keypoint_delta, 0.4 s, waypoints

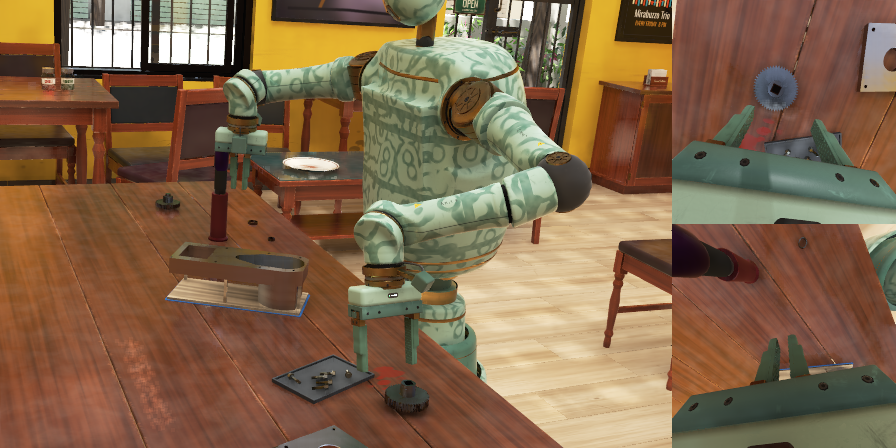R -178 491 1905, 0 100 0, 100 0 -2, 13. L 131 598 1271, 11 97 -22, -89 0 -46, 80. Base. Camera 1423, 2 29 96, 100 -8 0

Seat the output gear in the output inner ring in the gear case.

R500500500500500500500500500 L500503499500499500500500500 B500500500
